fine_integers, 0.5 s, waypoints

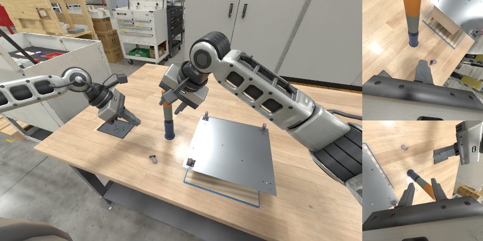R 450 173 238, 18 50 -84, -6 86 50, 43. L 427 297 155, 29 -50 -82, -87 -50 0, 0. Base. Head 19 43. Camera 119 27 508, 70 24 -68, 32 -95 0
44962,17333,23785,-131,28474,7766,4302,42682,29672,15483,23695,-13740,7484,0,0,0,0,3260,7425

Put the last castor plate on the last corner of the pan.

40881,20604,18685,-3765,26223,5985,3802,42678,29678,15526,23660,-13743,7516,0,6,8,3,3255,7425
